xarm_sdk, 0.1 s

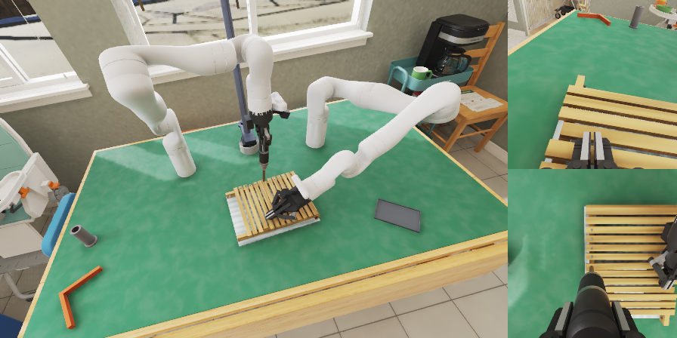R 281 21 260, 0 0 -100, 100 8 0, 36. L 457 -2 69, 7 -86 -50, -97 -17 15, 3. Camera 908 -95 795, -69 8 -72, 21 97 -10
right.set_servo_cartesian([281.2, 21.5, 260.1, -180.0, 0.0, 94.3])
right.set_gripper_position(359)
left.set_servo_cartesian([456.5, -1.5, 68.9, 163.4, -58.5, -66.1])
left.set_gripper_position(28)

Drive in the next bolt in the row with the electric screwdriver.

right.set_servo_cartesian([281.3, 20.6, 256.1, -179.9, 0.4, 94.2])
right.set_gripper_position(266)
left.set_servo_cartesian([456.3, -1.3, 67.0, 163.3, -58.3, -66.1])
left.set_gripper_position(70)
